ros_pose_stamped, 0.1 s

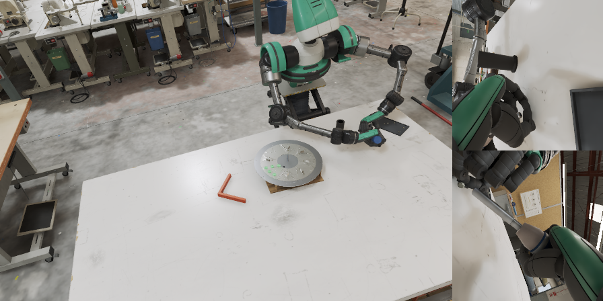R 682 95 49, 62 53 -58, -17 81 55, 0, tips 35 64 103, 20 37 69, 5 36 69, -9 32 65, -21 30 62. L 541 114 -1, 47 -24 -85, 46 89 0, 0, tips 18 -40 106, 20 -50 106, 6 -45 63, -10 -43 56, -22 -42 51. Base. Camera 1561 -770 1064, -75 12 -66, 26 96 -13
right_pose: {position: {x: 0.6815, y: 0.0951, z: 0.0495}, orientation: {x: 0.018, y: 0.890, z: 0.304, w: 0.340}}
right_gripper: {position: 0.0000}
right_thumb: {thumb_x: 0.0351, thumb_y: 0.0639, thumb_z: 0.1026}
right_index: {index_x: 0.0196, index_y: 0.0373, index_z: 0.0688}
right_middle: {middle_x: 0.0054, middle_y: 0.0359, middle_z: 0.0686}
right_ring: {ring_x: -0.0092, ring_y: 0.0318, ring_z: 0.0648}
right_little: {little_x: -0.0213, little_y: 0.0299, little_z: 0.0624}
left_pose: {position: {x: 0.5410, y: 0.1136, z: -0.0006}, orientation: {x: 0.226, y: 0.935, z: -0.066, w: 0.267}}
left_gripper: {position: 0.0000}
left_thumb: {thumb_x: 0.0177, thumb_y: -0.0400, thumb_z: 0.1055}
left_index: {index_x: 0.0195, index_y: -0.0499, index_z: 0.1063}
left_middle: {middle_x: 0.0064, middle_y: -0.0451, middle_z: 0.0626}
left_ring: {ring_x: -0.0101, ring_y: -0.0426, ring_z: 0.0557}
left_little: {little_x: -0.0218, little_y: -0.0421, little_z: 0.0509}
base: {forward: 0.0000, left: 0.0000, turn_left: 0.000}

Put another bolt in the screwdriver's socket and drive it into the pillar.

right_pose: {position: {x: 0.6820, y: 0.0943, z: 0.0510}, orientation: {x: 0.018, y: 0.891, z: 0.302, w: 0.338}}
right_thumb: {thumb_x: 0.0342, thumb_y: 0.0659, thumb_z: 0.1017}
right_index: {index_x: 0.0201, index_y: 0.0443, index_z: 0.0567}
right_middle: {middle_x: 0.0052, middle_y: 0.0438, middle_z: 0.0576}
right_ring: {ring_x: -0.0102, ring_y: 0.0408, ring_z: 0.0519}
right_little: {little_x: -0.0222, little_y: 0.0390, little_z: 0.0485}
left_pose: {position: {x: 0.5412, y: 0.1134, z: -0.0022}, orientation: {x: 0.226, y: 0.934, z: -0.066, w: 0.267}}
left_thumb: {thumb_x: 0.0185, thumb_y: -0.0458, thumb_z: 0.1027}
left_index: {index_x: 0.0202, index_y: -0.0462, index_z: 0.1036}
left_middle: {middle_x: 0.0064, middle_y: -0.0444, middle_z: 0.0633}
left_ring: {ring_x: -0.0102, ring_y: -0.0428, ring_z: 0.0554}
left_little: {little_x: -0.0214, little_y: -0.0421, little_z: 0.0509}
